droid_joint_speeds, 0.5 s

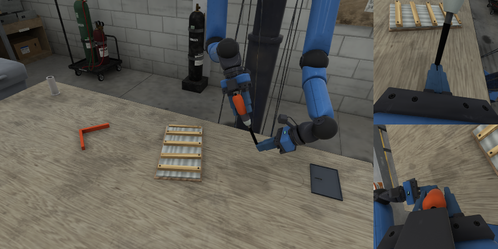R joints -27 5 108 14 -80 33, 497 52 212, 36 45 -82, 1 -88 -48, 39. L joints 13 15 63 49 -92 72, 498 142 79, 0 -77 -64, -100 0 0, 2. Torso joints 762. Base. Camera 1239 183 665, -74 -35 -58, -43 90 1

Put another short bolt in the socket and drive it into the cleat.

[0.00, 0.00, 0.00, 0.00, -0.01, 0.00, 0.99, 0.00, 0.00, 0.00, -0.01, 0.00, 0.00, 0.82, 0.000, 0.000, 0.000, 0.000]
